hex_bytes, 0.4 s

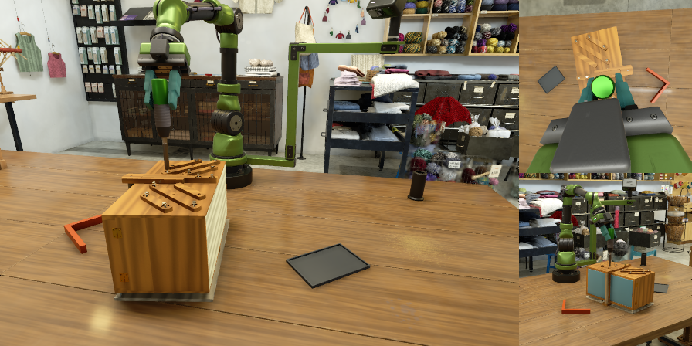R -199 72 648, 0 82 -57, -100 1 1, 35. Camera 400, 0 33 95, 100 -1 0

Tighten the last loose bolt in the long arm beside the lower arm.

7E7812822800800800BA9
